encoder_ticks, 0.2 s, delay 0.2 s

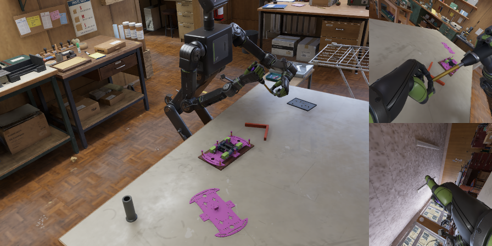R joints -6 7 -10 128 123 -17 1, 405 -85 1116, 14 76 63, 94 -31 17, 0, tips 67 95 80, 22 50 79, 5 46 78, -12 44 76, -29 48 77. L joints 40 27 -44 90 97 -58 20, 453 -21 903, -53 -72 -46, -82 56 7, 0, tips 18 -41 105, 19 -53 107, 7 -45 63, -10 -43 56, -22 -42 51. Torso joints 391. Base. Camera 1186 -1561 1759, -58 63 -52, 77 64 -9
1983,2122,1939,3502,3452,1859,2061,0,67,95,80,22,50,79,5,46,78,-12,44,76,-29,48,77,2504,2359,1549,3067,3150,1387,2274,0,18,-41,105,19,-53,107,7,-45,63,-10,-43,56,-22,-42,51,391,0,0,2048

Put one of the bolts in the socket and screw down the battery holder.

1983,2124,1938,3504,3452,1860,2062,0,64,95,80,22,49,75,5,46,74,-12,45,74,-29,46,75,2602,2291,1515,2896,3231,1203,2223,0,19,-46,102,20,-49,105,7,-45,63,-10,-42,56,-21,-41,51,391,0,0,2048
